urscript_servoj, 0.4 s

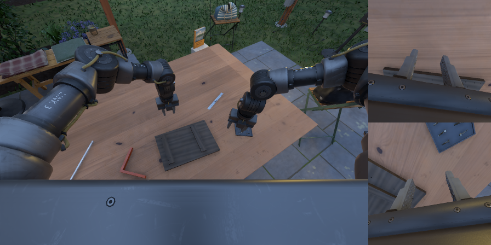R joints 88 33 -124 109 -57 -12 2, 450 -261 113, 1 -1 -100, -34 -94 0, 59. L joints 81 1 -120 62 -59 5 -9, 572 85 74, 0 0 -100, 28 -96 0, 44. Torso joints 827. Base. Head 0 60. Camera 117 -1 746, 50 0 -87, 0 -100 0
servoj([1.5438, 0.5843, -2.1582, 1.8988, -1.0024, -0.2153, 0.0396]) # right
rq_move(118) # right
servoj([1.4084, 0.0258, -2.0931, 1.0788, -1.0277, 0.0901, -0.1607]) # left
rq_move(153) # left
set_torso([0.827])
set_base([0.000, 0.000, 0.0000])
set_head([-0.0016, 1.0477])

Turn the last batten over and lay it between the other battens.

servoj([1.4213, 0.2850, -2.0525, 1.4304, -1.0365, -0.0699, -0.0308]) # left
set_base([0.000, 0.000, 0.0001])
set_head([0.0005, 1.0464])
